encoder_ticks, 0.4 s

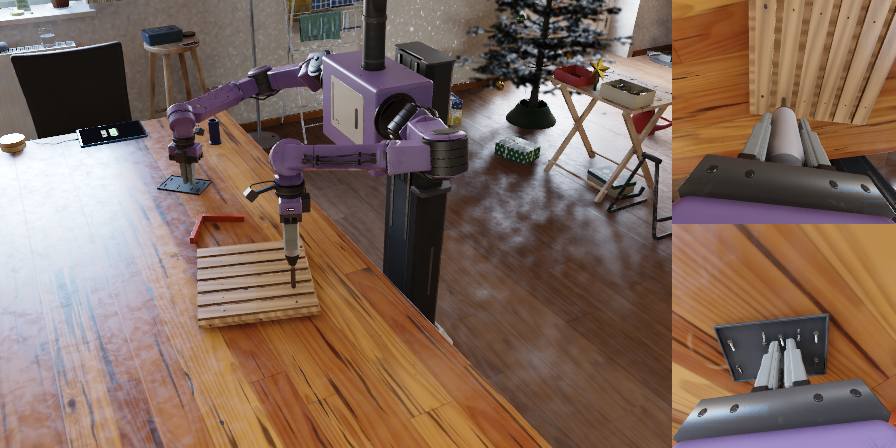R joints 48 63 123 94 40 103 121, 506 -375 22, 0 0 -100, -80 60 0, 10. L joints 136 72 43 121 70 98 -7, 428 315 168, 1 0 -100, -33 -94 -1, 37. Torso joints 700. Base. Camera 883 1519 987, -37 -77 -52, -90 43 0
2597,2768,3444,3112,2505,3220,3421,10,3598,2870,2540,3419,2839,3161,1971,37,700,0,0,2048

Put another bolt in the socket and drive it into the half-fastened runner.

2590,2763,3442,3103,2505,3207,3426,10,3592,2873,2537,3419,2838,3151,1973,27,700,0,0,2048
